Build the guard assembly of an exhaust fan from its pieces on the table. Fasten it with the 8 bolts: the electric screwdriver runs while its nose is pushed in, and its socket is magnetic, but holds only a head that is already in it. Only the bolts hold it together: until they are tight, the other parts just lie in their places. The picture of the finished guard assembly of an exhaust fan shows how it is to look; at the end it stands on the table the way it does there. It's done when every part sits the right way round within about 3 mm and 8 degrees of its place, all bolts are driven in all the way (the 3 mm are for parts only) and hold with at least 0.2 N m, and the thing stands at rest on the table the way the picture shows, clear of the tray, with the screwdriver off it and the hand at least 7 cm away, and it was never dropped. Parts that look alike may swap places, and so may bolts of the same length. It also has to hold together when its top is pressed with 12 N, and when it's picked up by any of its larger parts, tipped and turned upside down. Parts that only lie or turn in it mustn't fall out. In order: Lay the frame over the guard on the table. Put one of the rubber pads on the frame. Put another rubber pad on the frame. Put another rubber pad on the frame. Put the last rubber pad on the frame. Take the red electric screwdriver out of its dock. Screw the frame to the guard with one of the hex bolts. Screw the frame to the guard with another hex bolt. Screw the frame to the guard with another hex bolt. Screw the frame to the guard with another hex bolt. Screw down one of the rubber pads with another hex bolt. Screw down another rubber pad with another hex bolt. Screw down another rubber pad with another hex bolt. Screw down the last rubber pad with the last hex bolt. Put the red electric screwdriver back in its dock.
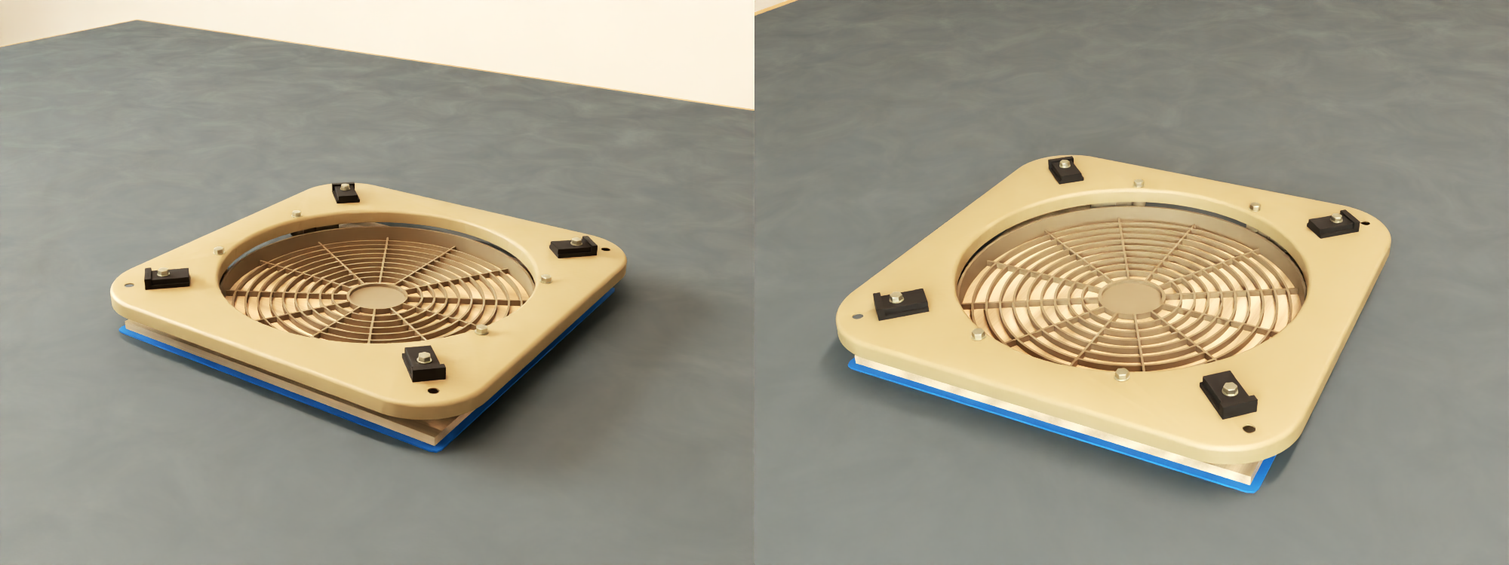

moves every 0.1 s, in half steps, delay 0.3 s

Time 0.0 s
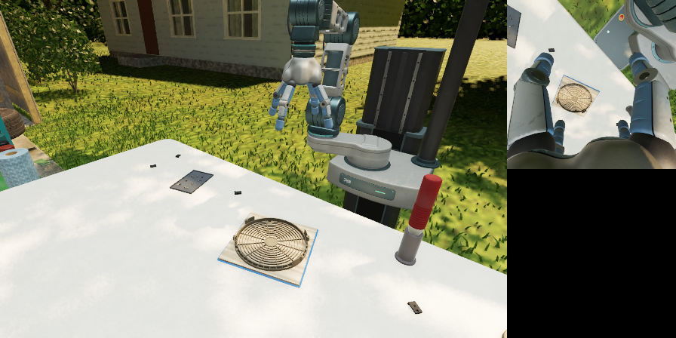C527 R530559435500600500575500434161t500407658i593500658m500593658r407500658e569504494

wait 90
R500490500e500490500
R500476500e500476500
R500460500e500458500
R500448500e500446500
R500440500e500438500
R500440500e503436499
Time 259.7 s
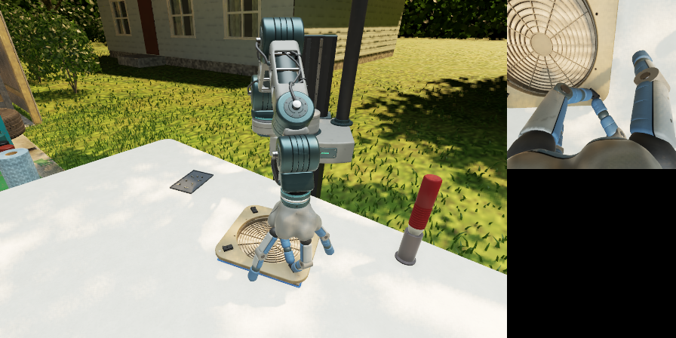C527 R519620358503600494537493407006t500488655i598500656m500513655r403500656e513509418

R501502503
R502500501
hold
R497498501
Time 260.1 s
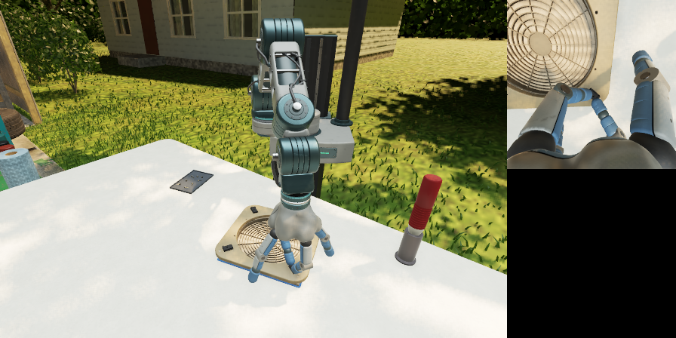C527 R519620358503600494537493407006t500488655i598500656m500513655r403500656e513510418

hold
R499500502
R500500500
R498502499
R499502497504498502500
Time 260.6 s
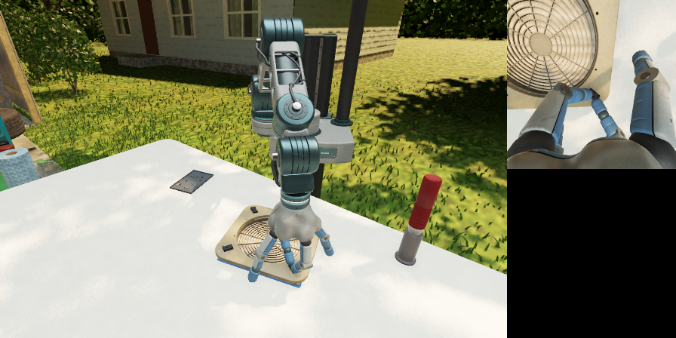C527 R519620358503600494537493407006t500488655i598500656m500513655r403500656e513509418

R501502498507500504500
R503502499
hold
hold
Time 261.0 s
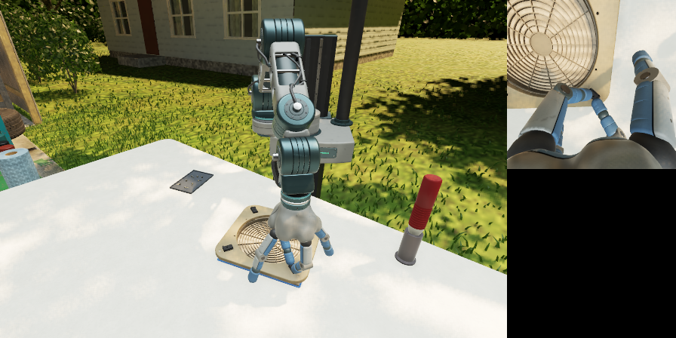C527 R519620358502600496537496407006t500489655i598500656m500513655r403500656e514510417

hold
hold
hold
hold
hold
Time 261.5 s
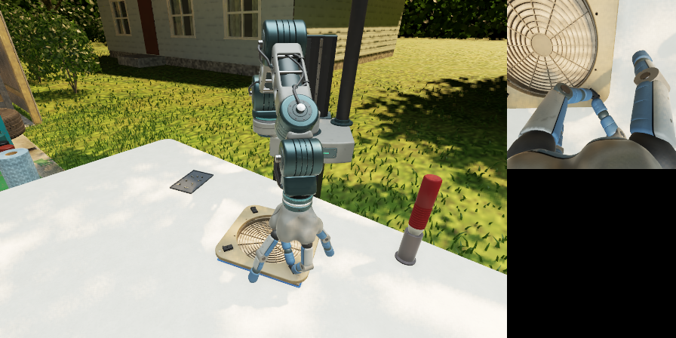C527 R520620358501600497537497407006t500488655i598500656m500513655r402500656e514510416

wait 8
Rt500507496i502500499m500488493r498500499
Rt500502499i511500494m500494497r489500494
Rt500495501i515500491m500502501r480500488
Rt500493502i524500483m500506502r480500488
Rt500492502m500507502r485500490
Rt500496501m500507502r489500491
Rm500506502
R501498498m500504502
